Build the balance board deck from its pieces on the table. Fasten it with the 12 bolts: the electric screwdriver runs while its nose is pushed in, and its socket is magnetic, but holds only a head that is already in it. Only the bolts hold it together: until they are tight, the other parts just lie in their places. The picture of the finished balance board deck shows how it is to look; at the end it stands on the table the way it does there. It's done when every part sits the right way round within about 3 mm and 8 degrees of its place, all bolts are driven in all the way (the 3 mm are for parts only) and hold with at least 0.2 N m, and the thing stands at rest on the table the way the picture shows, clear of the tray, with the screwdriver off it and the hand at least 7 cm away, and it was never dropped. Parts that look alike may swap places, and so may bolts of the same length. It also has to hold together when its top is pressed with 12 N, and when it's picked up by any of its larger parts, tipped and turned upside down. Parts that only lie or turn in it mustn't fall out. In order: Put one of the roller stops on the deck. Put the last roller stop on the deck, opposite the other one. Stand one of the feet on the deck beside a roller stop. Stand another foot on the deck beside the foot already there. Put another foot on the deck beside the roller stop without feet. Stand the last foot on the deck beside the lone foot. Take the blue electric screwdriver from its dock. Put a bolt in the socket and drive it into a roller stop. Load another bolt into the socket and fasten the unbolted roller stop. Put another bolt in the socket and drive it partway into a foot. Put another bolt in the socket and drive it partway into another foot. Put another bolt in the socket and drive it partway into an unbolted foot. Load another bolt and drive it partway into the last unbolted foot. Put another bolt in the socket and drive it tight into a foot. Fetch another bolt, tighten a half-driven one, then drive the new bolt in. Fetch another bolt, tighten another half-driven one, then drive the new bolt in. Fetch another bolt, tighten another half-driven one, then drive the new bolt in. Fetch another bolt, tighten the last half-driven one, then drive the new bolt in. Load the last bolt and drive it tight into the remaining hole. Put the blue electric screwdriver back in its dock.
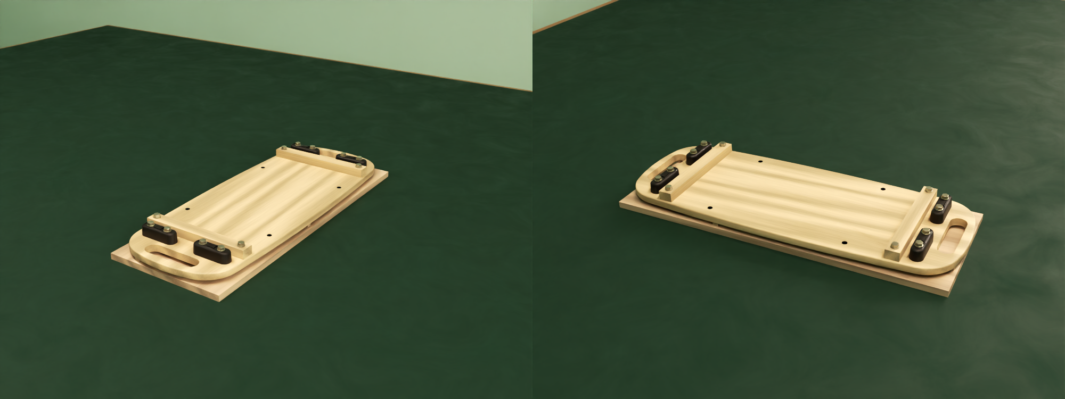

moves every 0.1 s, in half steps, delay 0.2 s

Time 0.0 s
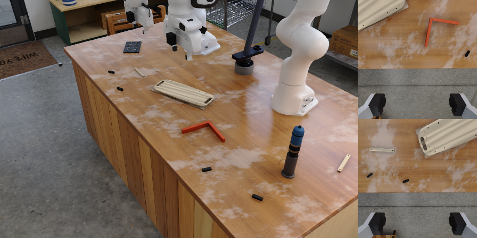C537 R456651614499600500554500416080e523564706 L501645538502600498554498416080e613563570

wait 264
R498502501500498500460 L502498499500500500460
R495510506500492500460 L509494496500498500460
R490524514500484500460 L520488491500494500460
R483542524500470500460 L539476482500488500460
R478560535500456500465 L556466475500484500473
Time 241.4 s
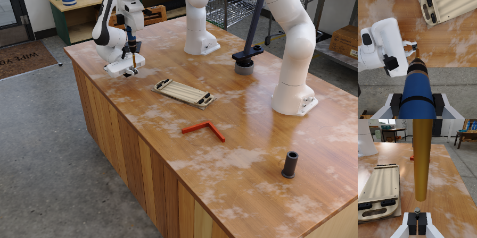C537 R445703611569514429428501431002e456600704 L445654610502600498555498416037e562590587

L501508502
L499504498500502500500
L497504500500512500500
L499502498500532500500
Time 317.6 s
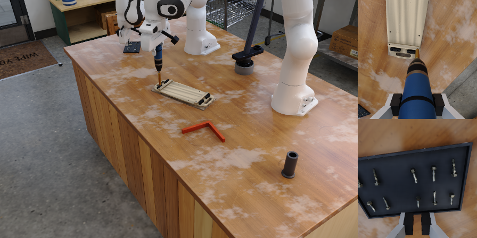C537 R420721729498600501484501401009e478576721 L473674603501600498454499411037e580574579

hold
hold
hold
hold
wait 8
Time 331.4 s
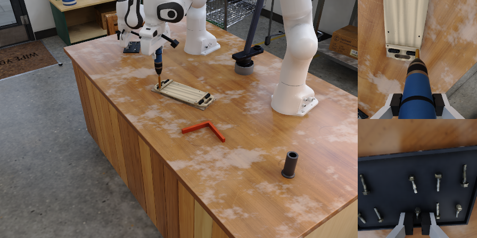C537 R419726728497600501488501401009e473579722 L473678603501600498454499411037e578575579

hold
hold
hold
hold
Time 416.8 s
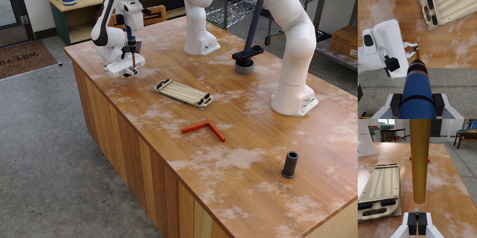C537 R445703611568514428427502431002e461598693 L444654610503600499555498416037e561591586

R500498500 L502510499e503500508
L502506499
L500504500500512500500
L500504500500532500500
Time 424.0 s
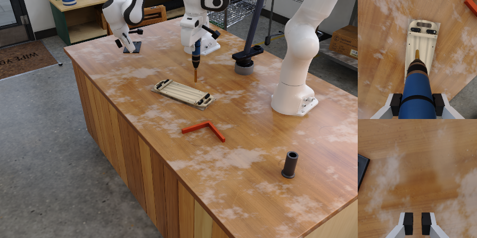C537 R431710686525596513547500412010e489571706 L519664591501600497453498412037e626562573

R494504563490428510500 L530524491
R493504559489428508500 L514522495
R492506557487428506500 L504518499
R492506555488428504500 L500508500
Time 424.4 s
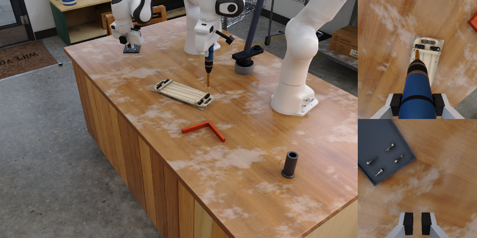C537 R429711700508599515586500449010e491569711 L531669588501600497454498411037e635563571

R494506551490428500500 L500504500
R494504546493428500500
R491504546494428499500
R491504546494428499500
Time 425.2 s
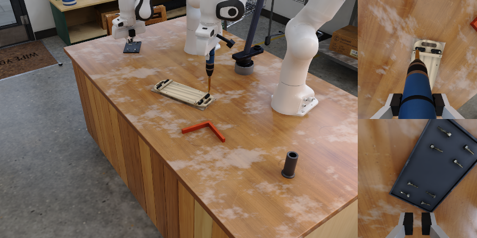C537 R426713722497600503583501555010e489570722 L532673588502600497454498411037e634563571

R494502546498428497500
R495504545498430497500
R496506542499432496500
R495514535499444496500
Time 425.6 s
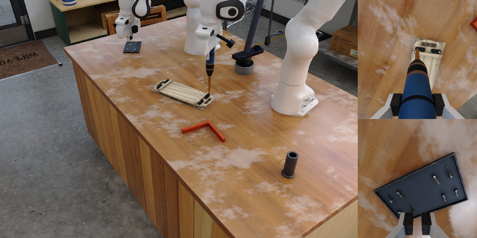C537 R424713732499600499541501591010e488570728 L532673588502600497454498411037e634563571

R497520527500456497500
R498526518502472499500
R501528512500488500500
R501524504500496500500
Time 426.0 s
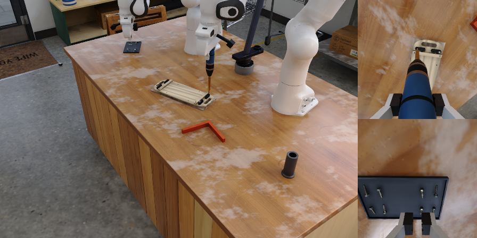C537 R423716740502600499498501600010e485573734 L532673588502600497454498411037e634563571

R500516503
R499508498
hold
hold
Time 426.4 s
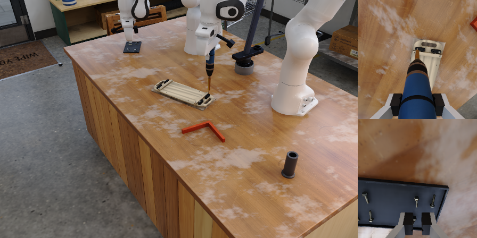C537 R423721741503600500492501600010e480576736 L532673588502600497454498411037e634563571

hold
hold
hold
hold
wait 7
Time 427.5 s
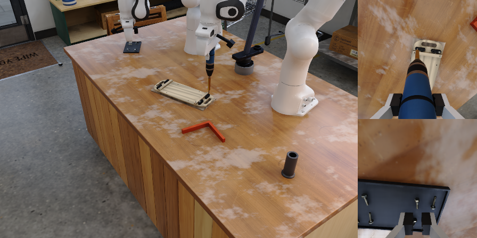C537 R423721741503600500492500600010e480576736 L532673588502600497454498411037e634563571

hold
hold
hold
hold
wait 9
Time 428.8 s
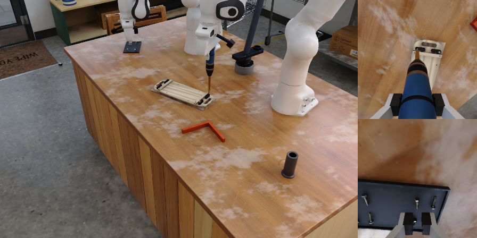C537 R423721741503600500492500600010e480576736 L532673588502600497454498411037e634563571

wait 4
L500500500
L498502501
L498504501
L498504501
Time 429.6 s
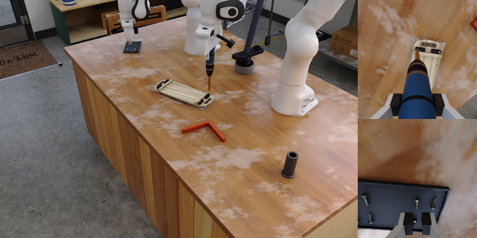C537 R423721741503600500492500600010e480576736 L532673588502600497454498411037e634563571

L500506500
L500506500
L500504500
L498502501
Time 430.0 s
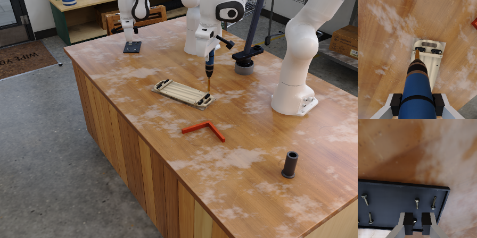C537 R423721741503600500492500600010e480576736 L531674588502600497454498411037e632563571

L500502500
L503502500
L503502500
L501502502
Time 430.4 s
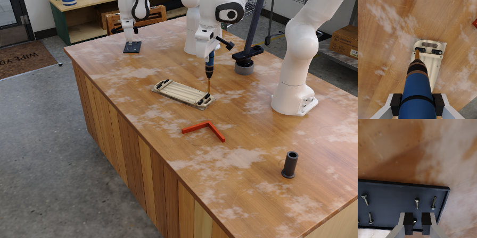C537 R423721741503600500492500600010e480576736 L531675588502600497454498411037e631563571

L501504502
L500504500
L499502498
L499502498
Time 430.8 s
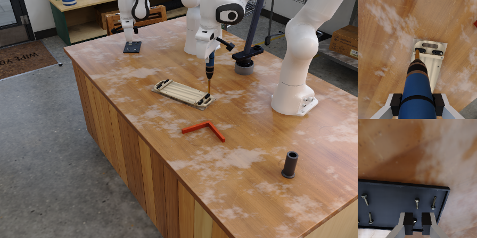C537 R423721741503600500492500600010e480576736 L532677589502600497454498411037e631563571

hold
L498500501
L499500498
hold
L503500498
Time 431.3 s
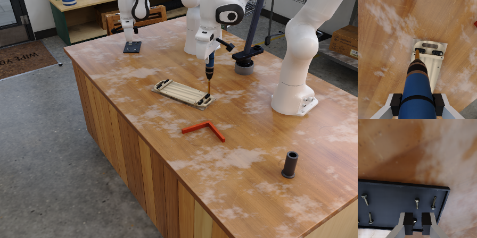C537 R423721741503600500492500600010e480576736 L531677589502600497454498411037e630563571

hold
L503500500
L502500503
hold
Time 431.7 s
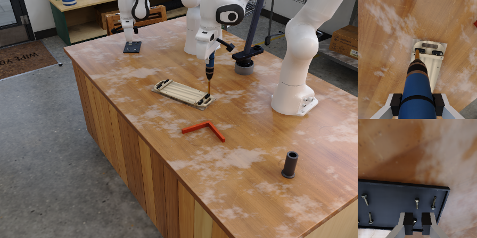C537 R423721741503600500492500600010e480576736 L532677588502600497454498411037e631563571

L500500503
hold
L499500498
hold
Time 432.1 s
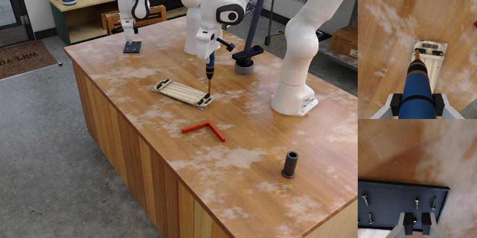C537 R423721741503600500492500600010e480576736 L532677589502600496454498411037e631563571

hold
hold
hold
hold
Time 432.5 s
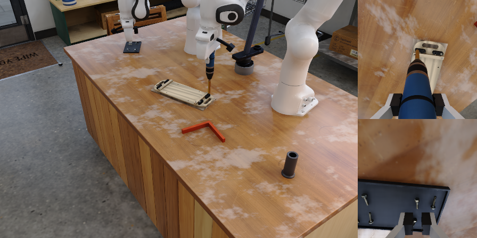C537 R423721741503600500492500600010e480576736 L532677589502600497454498411037e631563571

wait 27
L499500498
hold
L499500498
L498500497
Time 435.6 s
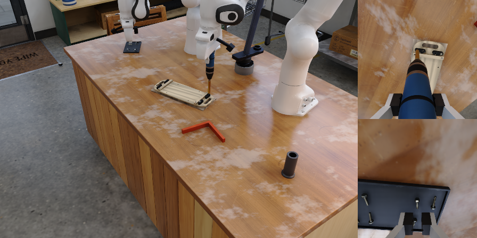C537 R423721741503600500492500600010e480576736 L532677588502600497454498411037e631563571

hold
L499498498
L501498502
hold
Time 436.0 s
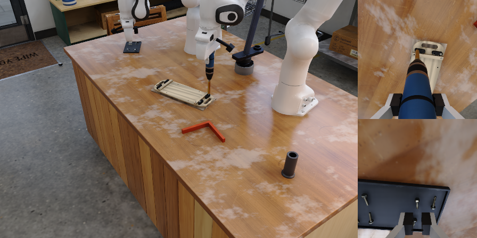C537 R423721741503600500492500600010e480576736 L531677588502600497454498411037e630563571

hold
hold
hold
hold
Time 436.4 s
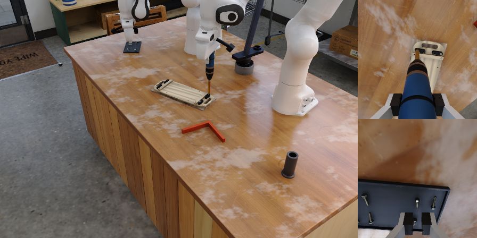C537 R423721741503600500492500600010e480576736 L532677588502600497454498411037e630563571

hold
hold
hold
hold
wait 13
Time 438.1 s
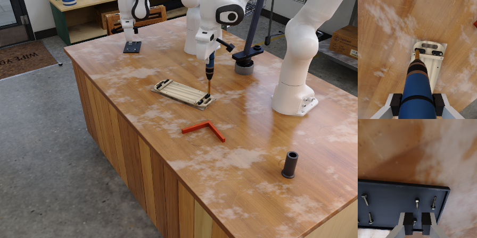C537 R423721741503600500492500600010e480576736 L532677588502600497454498411037e630563571

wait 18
R501504502500498500500 L500500500
R501508502500496500500 L500502500
R503512500500496500500 L500504500
R500514500500496500500 L500506500
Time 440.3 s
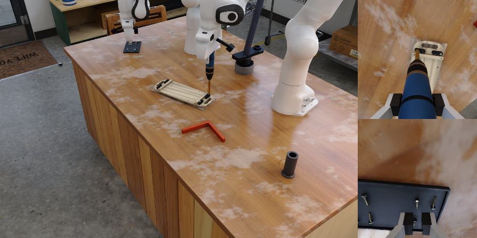C537 R423722741503600500492500600010e480576736 L532677588502600497454498411037e630563571

R500514500 L500508500
R499510498
R499506498
R500504500
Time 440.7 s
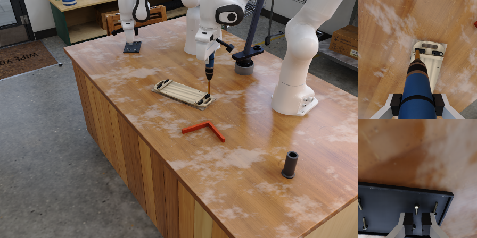C537 R423725741503600500489501599010e477578737 L532678588502600497454498411037e630563571

hold
R500502500 L503506500
hold
hold
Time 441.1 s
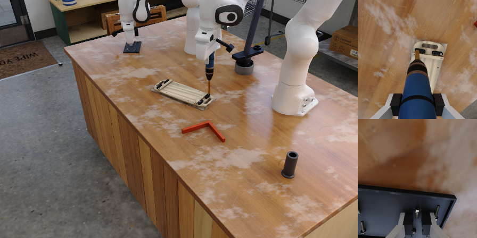C537 R423726741503600500489500599010e476578737 L531678588502600497454498411037e630563571

L500506500
hold
L500506500
hold
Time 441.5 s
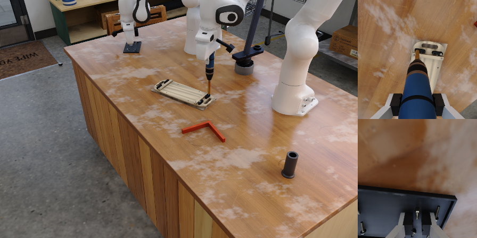C537 R423726741503600500489500599010e476579737 L532678588502600497454498411037e630563572

hold
L502506499
hold
hold
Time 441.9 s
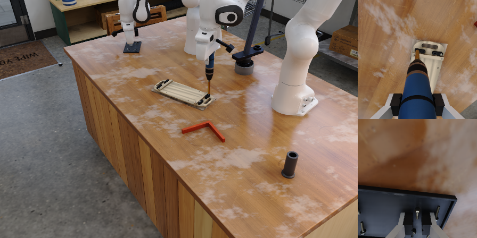C537 R423726741503600500489500599010e476579737 L531678588502600497454498411037e629563572

hold
hold
hold
hold
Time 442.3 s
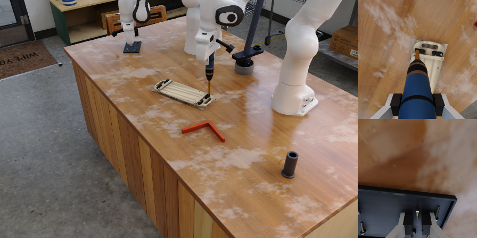C537 R423726741503600500489500599010e476579737 L532678588502600497454498411037e629563571

L500502500
L500500500
L500498500
L502496499
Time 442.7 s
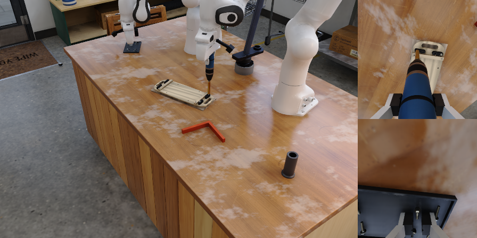C537 R423726741503600500489500599010e476579737 L532678588502600497454498411037e629563571

L500496500
hold
hold
L500496500
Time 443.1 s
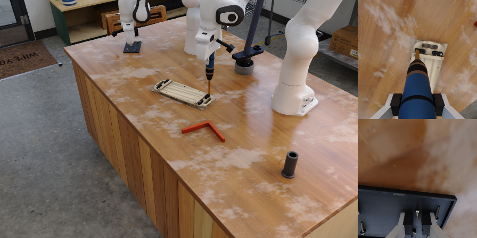C537 R423726741503600500489500599010e476579737 L532678588502600497454498411037e630563571

hold
hold
hold
hold
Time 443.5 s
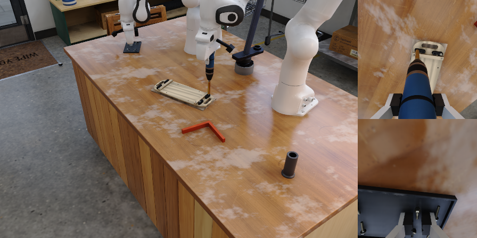C537 R423726741503600500489500599010e476579737 L532678588502600497454498411037e630563571

hold
hold
hold
hold
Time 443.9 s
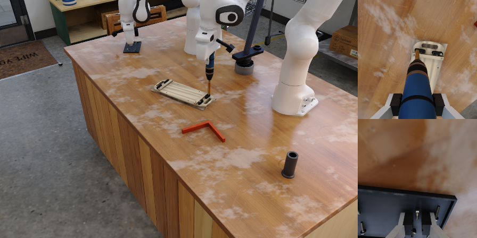C537 R423726741503600500489500599010e476579737 L532678588502600497454498411037e630563571

hold
hold
hold
hold
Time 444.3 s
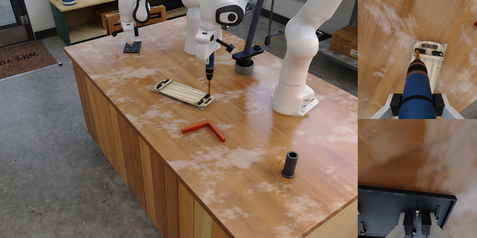C537 R423726741503600500489500599010e476579737 L532678588502600497454498411037e630563571

hold
hold
hold
hold
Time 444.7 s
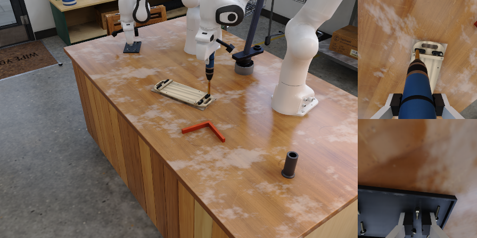C537 R423726741503600500489500599010e476579737 L532678588502600497454498411037e630563571

hold
hold
hold
hold
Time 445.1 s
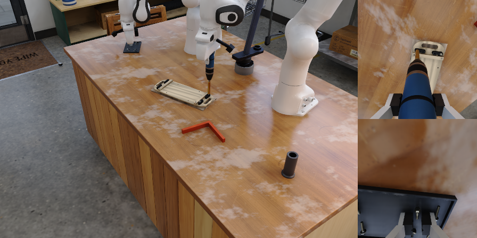C537 R423726741503600500489500599010e476579737 L532678588502600497454498411037e630563571

hold
R500502500
hold
hold
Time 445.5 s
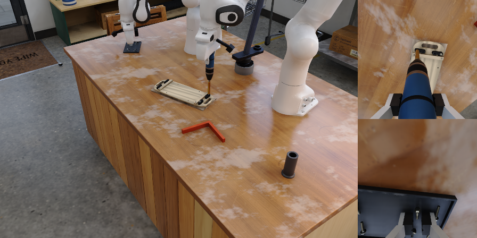C537 R423726741503600500489500599010e476579737 L532678588502600497454498411037e630563571

hold
hold
hold
hold
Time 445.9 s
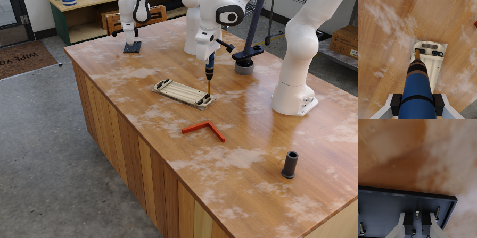C537 R423726741503600500489500599010e476579737 L532678588502600497454498411037e630563571

hold
hold
hold
R500500500500498500496
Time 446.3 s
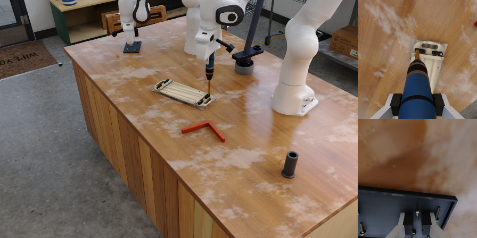C537 R423726741503600500489500599010e476579737 L532678588502600497454498411037e630563571

hold
hold
hold
R500500500500502500495
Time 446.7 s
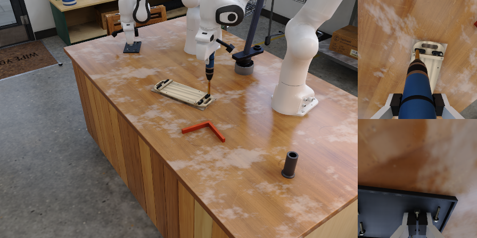C537 R423726741503600500488500599002e476579737 L532678588502600497454498411037e630563571

hold
R500500500500500500500
hold
hold
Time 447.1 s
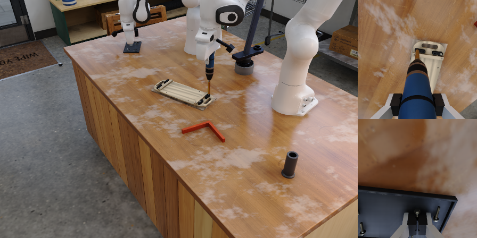C537 R423726741503600500489500599002e476579737 L532678588502600497454498411037e630563571

hold
hold
hold
hold
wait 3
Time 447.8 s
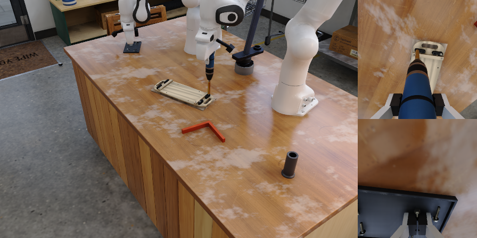C537 R423726741503600500489500599002e476579737 L532678588502600497454498411037e630563571

hold
hold
hold
hold
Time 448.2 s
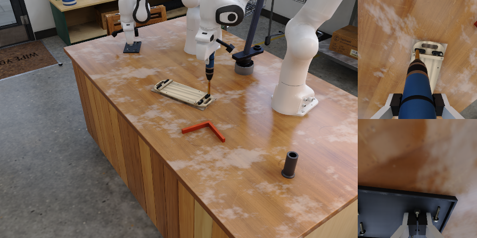C537 R423726741503600500489500599002e476579737 L532678588502600497454498411037e630563571

hold
hold
hold
hold
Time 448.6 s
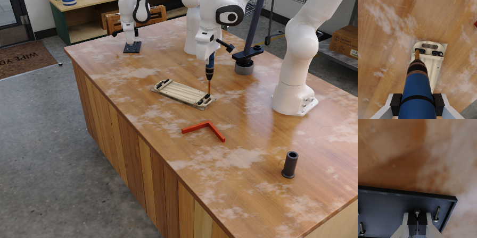C537 R423726741503600500489500599002e476579737 L532678588502600497454498411037e630563571

hold
hold
hold
R500498500
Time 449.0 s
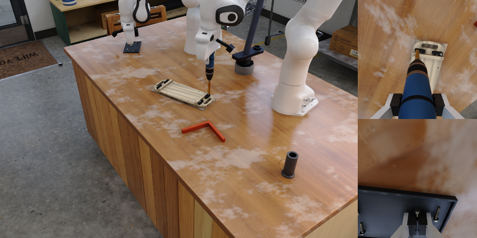C537 R423726741503600500489500599002e476579737 L532678588502600497454498411037e630563571

R500494500 L497498502498500497500
R500486500 L490500507495500493500
R500476497500502500500 L481500511492500489500
R500468493500508500500 L473502517488500484500
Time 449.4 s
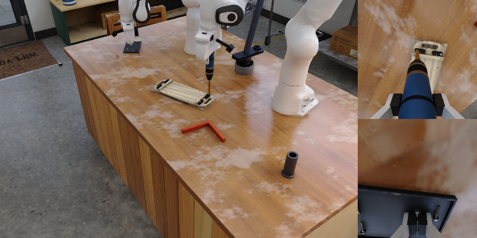C537 R423725741503600500489500599002e476578737 L531678588503600496454498411037e629563572

R498468484498522501500 L466504522486500480500
R497472478498534501500 L466506524483500480500
R492480469501550502500 L467506523484500482500
R491488460502562503500 L469508522487502482500
